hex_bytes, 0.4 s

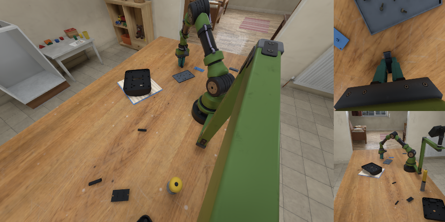R 117 520 858, 0 100 0, -94 0 -33, 17. Camera 537, 0 81 59, 100 0 0

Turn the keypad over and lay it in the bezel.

8108227847FE8027E6FFF
